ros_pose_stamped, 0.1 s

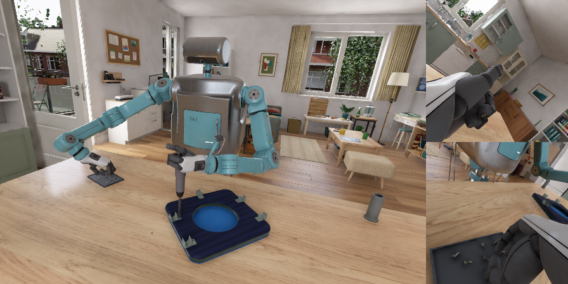R 418 -359 19, -26 -6 -96, -34 94 3, 0, tips 18 36 106, 19 58 108, 7 43 74. L 562 32 246, -1 -100 8, -100 0 -6, 0, tips 66 -95 79, 22 -33 67, 5 -29 62. Base. Camera 1108 356 497, -91 -27 -30, -31 95 7
right_pose: {position: {x: 0.4177, y: -0.3595, z: 0.0193}, orientation: {x: 0.173, y: -0.976, z: 0.006, w: 0.134}}
right_gripper: {position: 0.0001}
right_thumb: {thumb_x: 0.0178, thumb_y: 0.0358, thumb_z: 0.1063}
right_index: {index_x: 0.0186, index_y: 0.0584, index_z: 0.1079}
right_middle: {middle_x: 0.0065, middle_y: 0.0434, middle_z: 0.0742}
left_pose: {position: {x: 0.5620, y: 0.0317, z: 0.2457}, orientation: {x: 0.465, y: -0.495, z: 0.533, w: 0.505}}
left_gripper: {position: 0.0000}
left_thumb: {thumb_x: 0.0657, thumb_y: -0.0949, thumb_z: 0.0795}
left_index: {index_x: 0.0217, index_y: -0.0327, index_z: 0.0669}
left_middle: {middle_x: 0.0049, middle_y: -0.0293, middle_z: 0.0622}
base: {forward: 0.0000, left: 0.0000, turn_left: 0.000}

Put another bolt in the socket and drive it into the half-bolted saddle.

right_pose: {position: {x: 0.4182, y: -0.3593, z: 0.0192}, orientation: {x: 0.173, y: -0.976, z: 0.006, w: 0.134}}
right_gripper: {position: 0.0005}
right_thumb: {thumb_x: 0.0179, thumb_y: 0.0358, thumb_z: 0.1063}
right_index: {index_x: 0.0185, index_y: 0.0586, index_z: 0.1079}
right_middle: {middle_x: 0.0065, middle_y: 0.0436, middle_z: 0.0743}
left_pose: {position: {x: 0.5619, y: 0.0319, z: 0.2409}, orientation: {x: 0.463, y: -0.490, z: 0.534, w: 0.510}}
left_thumb: {thumb_x: 0.0633, thumb_y: -0.0958, thumb_z: 0.0797}
left_index: {index_x: 0.0215, index_y: -0.0357, index_z: 0.0614}
left_middle: {middle_x: 0.0047, middle_y: -0.0344, middle_z: 0.0577}
base: {forward: -0.0002, left: 0.0002, turn_left: 0.000}
